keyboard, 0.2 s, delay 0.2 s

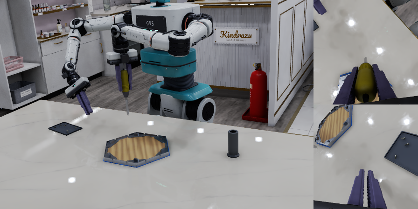R -385 657 1808, 40 71 -57, -82 56 12, 8. L -179 508 1680, 0 100 0, 92 0 40, 34. Base. Camera 721, -2 34 94, 100 7 0

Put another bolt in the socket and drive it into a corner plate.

R> a11 f2 s12 i8 e8 l1 L> d24 f5 s26 q3 x10
